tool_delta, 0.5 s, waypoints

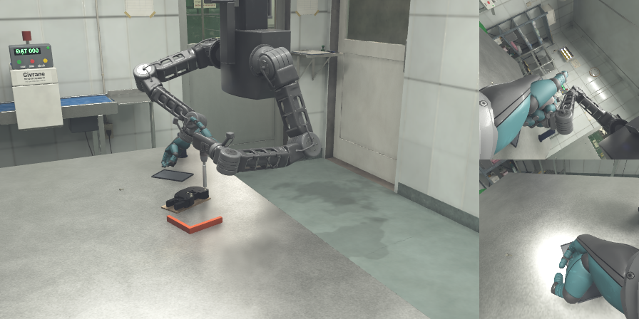R -303 641 1932, -26 74 -62, -56 41 72, 4, tips 18 33 106, 18 61 108, 6 43 74, -10 40 66. L -124 445 1792, 11 -21 97, 99 10 -9, 0, tips 67 -94 80, 21 -34 70, 5 -30 60, -11 -29 56. Base. Camera 700, 0 30 95, 100 1 0

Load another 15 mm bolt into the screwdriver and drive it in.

R500500500500500500501t500500500i500500500m500500500r500500500 L490501502500499500500t498498500i500499496m500497497r500498497
